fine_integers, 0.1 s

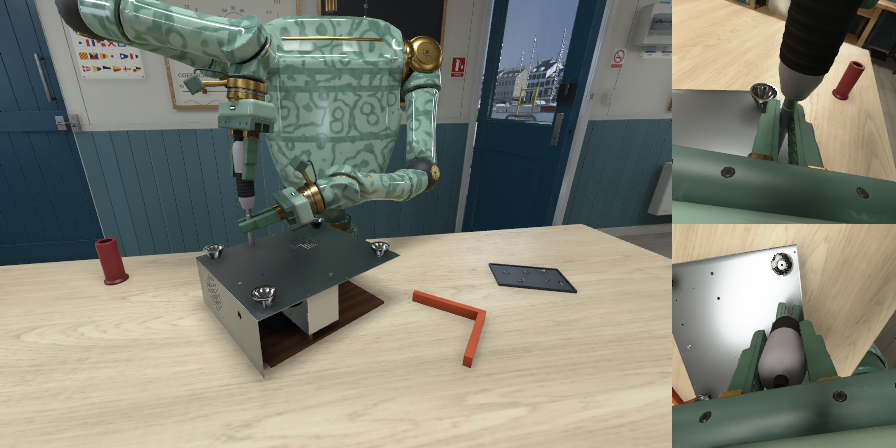R 395 -210 255, 11 -15 -98, -79 -61 0, 31. L 395 -216 152, 24 -94 -26, -97 -25 0, 10. Base. Camera 980 -120 364, -93 13 -35, 14 99 -1
39515,-21037,25490,27321,-13512,2516,3079,39526,-21557,15236,16070,-12413,12353,952,0,0,0

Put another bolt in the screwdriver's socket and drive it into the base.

39542,-21039,25369,27307,-13507,2611,2125,39512,-21575,15250,16046,-12414,12372,0,1,2,0
